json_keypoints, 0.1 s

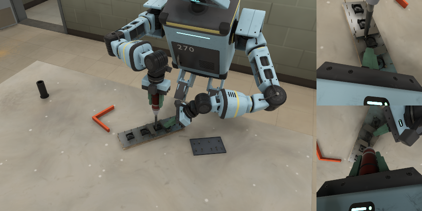R 539 -30 189, 1 -1 -100, -1 100 -1, 37. L 504 11 43, 26 -70 -67, -94 -35 -1, 0. Base. Camera 1352 357 921, -70 -32 -64, -42 91 0
{"right": {"points": [537.0, -28.7, 308.9, 538.7, -58.0, 189.1, 538.3, -1.4, 188.7]}, "left": {"points": [471.8, 94.7, 123.1, 494.2, 7.6, 43.0, 512.9, 14.6, 43.1]}, "base": [0.0, 0.0, 0.000]}

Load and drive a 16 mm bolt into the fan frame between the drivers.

{"right": {"points": [537.0, -28.7, 306.3, 538.7, -53.1, 186.5, 538.3, -6.4, 186.1]}, "left": {"points": [471.5, 94.4, 120.0, 493.4, 7.8, 39.1, 512.4, 15.0, 39.2]}}
